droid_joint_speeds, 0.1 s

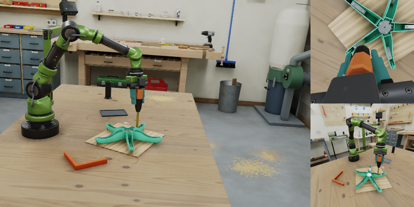R joints 15 26 35 93 -47 76 56, 452 53 173, 11 -14 -98, -77 -64 0, 36. Camera 527 -1404 626, 1 95 -30, 100 2 7

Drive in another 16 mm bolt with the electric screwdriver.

[0.00, 0.00, 0.00, 0.00, 0.00, 0.00, 0.00, 0.73]
